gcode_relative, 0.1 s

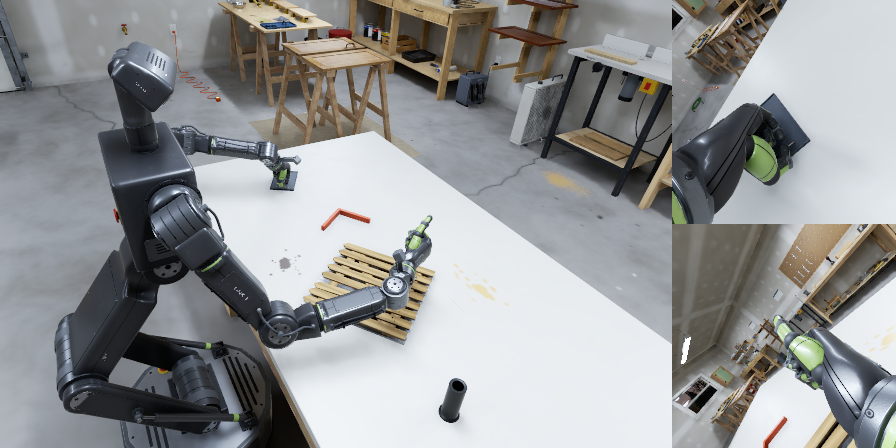R 620 -246 218, 25 96 9, 95 -27 15, 0, tips 68 93 79, 22 37 69, 6 32 59, -11 29 56, -27 38 69. L 532 412 10, 3 -3 -100, -66 -75 0, 0, tips 17 -37 106, 18 -58 108, 7 -43 74, -10 -40 66, -22 -39 60. Base. Camera -56 -1004 942, 41 70 -59, 88 -48 4

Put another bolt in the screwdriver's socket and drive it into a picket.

T1 G91 G1 X0.0 Y0.0 Z0.0 A0.0 B0.0 C0.0 S0.2
T2 G91 G1 X0.0 Y0.0 Z0.0 A0.0 B0.0 C0.0 S0.4
